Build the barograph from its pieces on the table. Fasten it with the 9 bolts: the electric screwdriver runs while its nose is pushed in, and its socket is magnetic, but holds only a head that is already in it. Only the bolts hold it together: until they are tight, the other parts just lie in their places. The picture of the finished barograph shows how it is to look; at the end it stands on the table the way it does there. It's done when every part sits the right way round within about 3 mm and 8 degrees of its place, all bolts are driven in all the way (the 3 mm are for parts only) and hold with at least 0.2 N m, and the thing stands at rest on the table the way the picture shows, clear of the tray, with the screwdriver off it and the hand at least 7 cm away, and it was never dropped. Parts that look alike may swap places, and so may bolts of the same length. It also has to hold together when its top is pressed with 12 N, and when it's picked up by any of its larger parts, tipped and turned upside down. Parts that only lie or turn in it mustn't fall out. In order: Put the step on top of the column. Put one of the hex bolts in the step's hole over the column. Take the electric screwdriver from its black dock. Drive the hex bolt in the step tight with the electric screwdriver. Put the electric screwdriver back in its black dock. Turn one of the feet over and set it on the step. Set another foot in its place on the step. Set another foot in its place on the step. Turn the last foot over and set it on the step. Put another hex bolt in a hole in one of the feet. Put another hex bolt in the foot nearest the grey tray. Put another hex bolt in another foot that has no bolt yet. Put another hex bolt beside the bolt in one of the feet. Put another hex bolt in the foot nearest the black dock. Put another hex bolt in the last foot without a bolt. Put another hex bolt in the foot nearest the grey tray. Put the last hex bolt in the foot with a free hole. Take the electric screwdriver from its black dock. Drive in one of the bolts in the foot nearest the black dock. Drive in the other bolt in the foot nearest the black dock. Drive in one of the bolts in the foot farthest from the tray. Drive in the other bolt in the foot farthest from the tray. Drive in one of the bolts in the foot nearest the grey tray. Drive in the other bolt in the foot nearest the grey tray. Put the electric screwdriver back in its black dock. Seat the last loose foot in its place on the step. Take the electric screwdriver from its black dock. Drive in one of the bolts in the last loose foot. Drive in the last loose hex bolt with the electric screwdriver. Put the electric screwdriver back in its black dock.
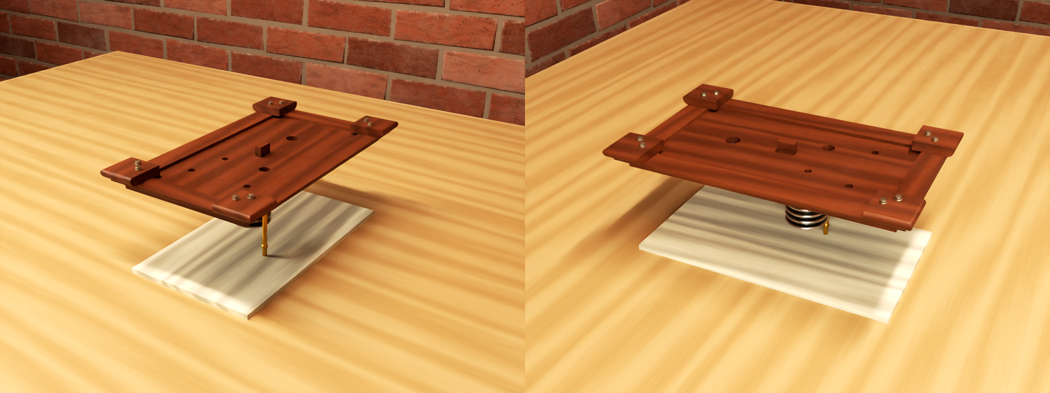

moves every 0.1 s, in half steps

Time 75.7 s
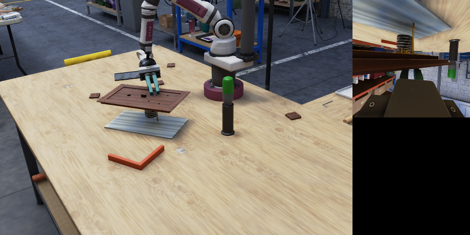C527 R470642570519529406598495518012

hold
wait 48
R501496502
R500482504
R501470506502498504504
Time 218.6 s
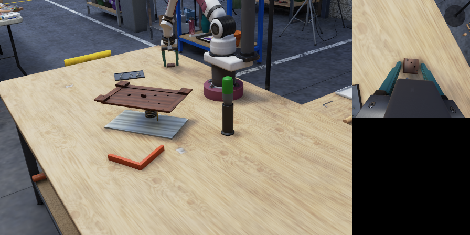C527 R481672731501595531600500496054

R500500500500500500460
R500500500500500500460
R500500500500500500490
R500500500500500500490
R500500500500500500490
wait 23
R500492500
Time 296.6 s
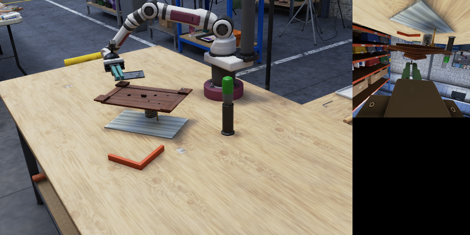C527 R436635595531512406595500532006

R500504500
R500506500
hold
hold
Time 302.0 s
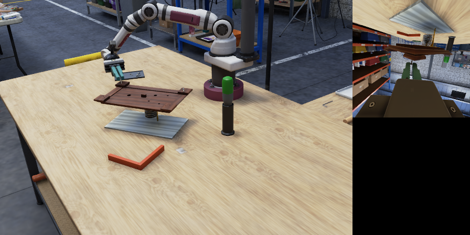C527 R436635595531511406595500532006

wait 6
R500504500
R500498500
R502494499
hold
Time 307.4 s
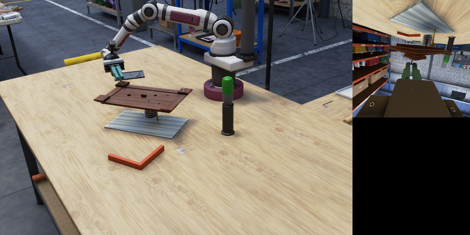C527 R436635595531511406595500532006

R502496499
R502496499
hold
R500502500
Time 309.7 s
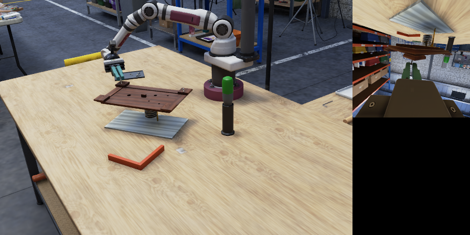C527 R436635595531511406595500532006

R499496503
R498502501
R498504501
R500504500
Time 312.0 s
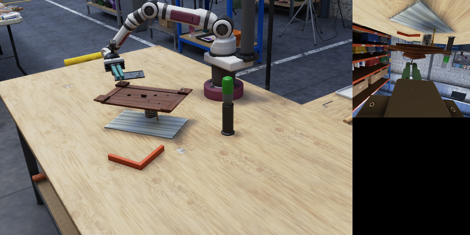C527 R436635596531512406595500531006

R502490499
R506494499
R508500498
hold
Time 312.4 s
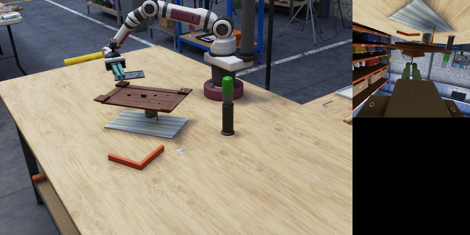C527 R437634595531512406595500531006

hold
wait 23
R500498500498500505500
R498498501497500508500
R498500501499500507500
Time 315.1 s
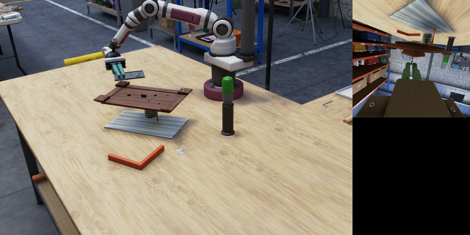C527 R437633595531512406595504532006

R500500500498500505500
R500500500
hold
hold
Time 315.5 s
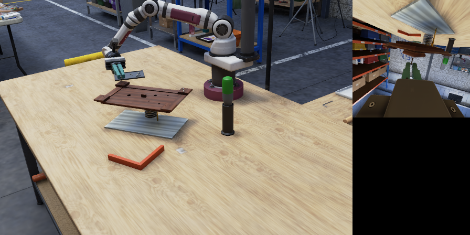C527 R437633595531512406595506532006

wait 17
R498502501
R495502498
R495504498
R497506499
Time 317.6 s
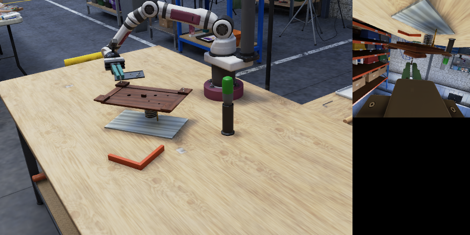C527 R436634595531512406595506532006

R499506498
R500506500
R500506500
R500506500
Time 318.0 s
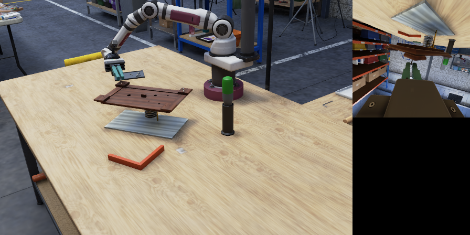C527 R436635595531512406595506532006

hold
hold
R500504500
hold
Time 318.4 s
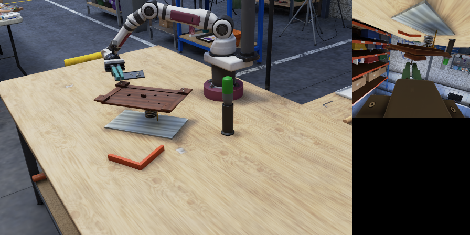C527 R436635595531511405595506531006

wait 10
R500502500
R500498500
R500496500
hold
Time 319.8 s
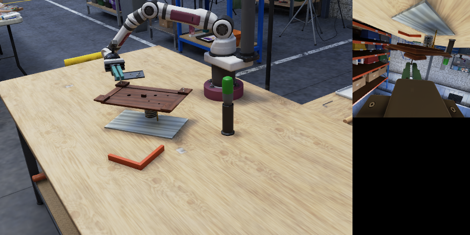C527 R436635595531512406595506531006

hold
R501502502
R501504502
R500506500
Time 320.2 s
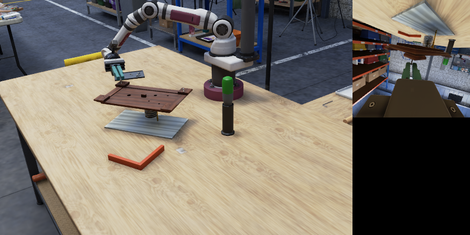C527 R436635595531512406595506532006

hold
R500504500
hold
hold
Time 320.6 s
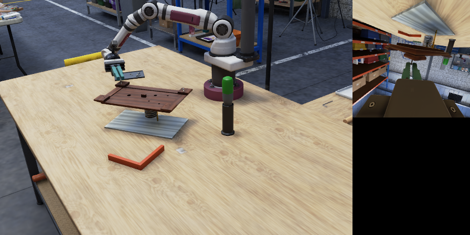C527 R436635595531511405595506531006

hold
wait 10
R500500500
R500496500
hold
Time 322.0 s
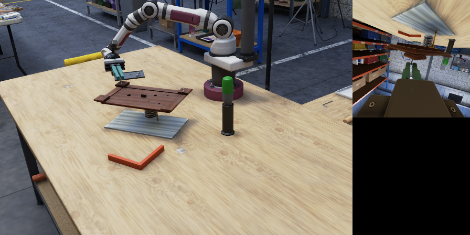C527 R436635595531512406595506531006

hold
R500504500
R498506501
R498506501
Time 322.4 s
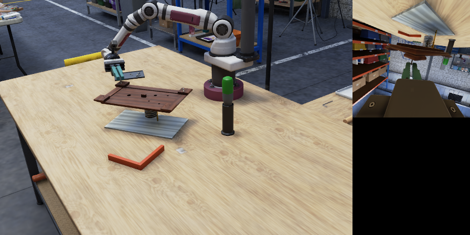C527 R436635595531511406595506532006

hold
hold
hold
hold
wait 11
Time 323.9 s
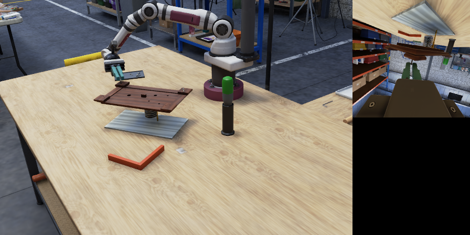C527 R436635595531511405595506532006

R501502502
R500498500
R500498500
hold
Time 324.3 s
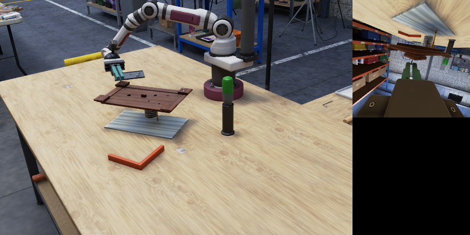C527 R436635595531512406595506532006

R500500500
R499502498
R499504498
R499504498
hold
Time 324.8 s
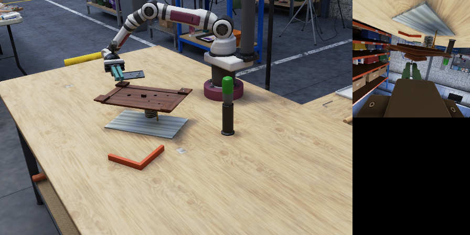C527 R436636595531512406595506532006

hold
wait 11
R500502500
R502506499
R502510499
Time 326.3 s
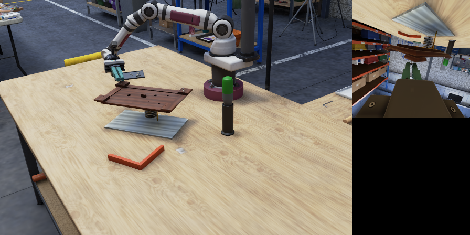C527 R436636595531512406595506532006

hold
R500504500500500500514
R500502500500500500506
hold
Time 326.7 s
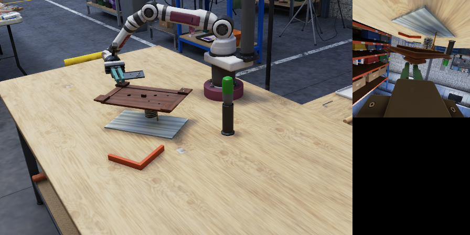C527 R436637595531512405595506531010

hold
hold
hold
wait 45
R501496502
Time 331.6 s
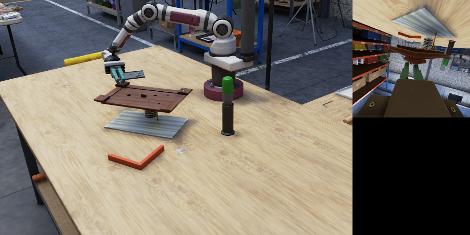C527 R436637595531512406595506531012

R500482504
R496472513503502496500
R493480530511506490500
R491496549522510482500
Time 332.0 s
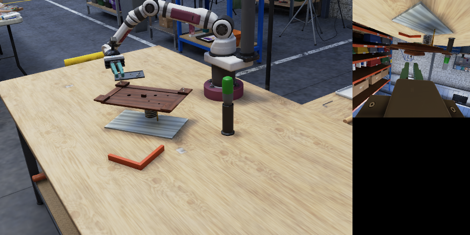C527 R435633600528516405596500529012

R491514570537520468500
R490528586546528459504
R492534594549534455500
R493534598550538452500
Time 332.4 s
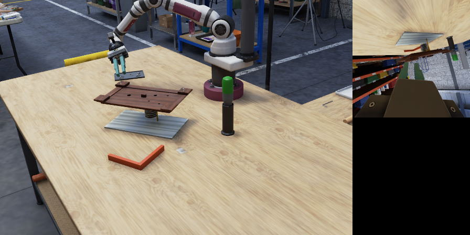C527 R433639618517539410593464501016

R492530598548542453500
R491530601546544454500
R491532601544548453500
R493532600542550454500
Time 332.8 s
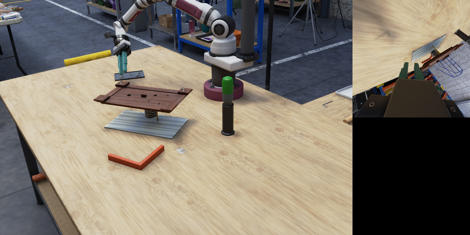C527 R431646640506563422568440457016

R494532599541552457503
R496530598540554460500
R495528597540556460500
R494524595538558460495
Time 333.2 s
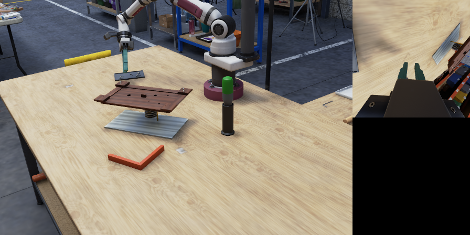C527 R430652661501581441523443421019

R493522598537560463500
R494522599536560466500
R493524598535562467500
R493526596536564468500
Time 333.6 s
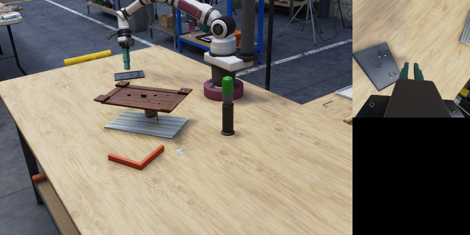C527 R430656680502592460476462411014

R496528594537564470500
R501526591536562473500
R499522581531554477500
R496522563525544483500
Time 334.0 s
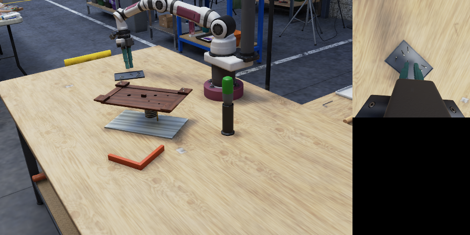C527 R429662701510598482430494429014

R496530536517526489500
R497532515509510495500
R497520504
hold
